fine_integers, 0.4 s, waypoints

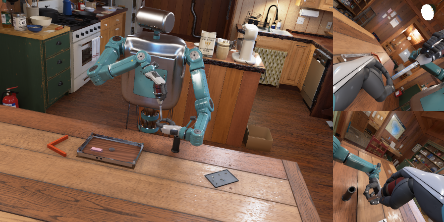R 421 112 319, 8 17 -98, 65 74 19, 25, tips 15 24 124, 23 65 125, 6 64 125. L 424 131 195, -78 -62 6, -61 78 13, 0, tips 18 -39 106, 19 -51 108, 7 -45 63. Base. Camera 1771 295 911, -89 -9 -44, -16 98 12
42065,11184,31933,10923,29113,3002,2514,1482,2433,12428,2340,6471,12499,599,6423,12530,42434,13149,19524,5890,-14052,4348,0,1818,-3913,10593,1934,-5139,10774,661,-4497,6279,0,0,0

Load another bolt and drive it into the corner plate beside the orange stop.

42040,11160,32043,10925,29110,2991,1008,1857,5926,11028,2157,4910,11996,605,4987,11913,42577,13383,18623,6058,-14708,4151,0,1821,-4267,10354,2012,-4842,10584,659,-4450,6317,9,10,1
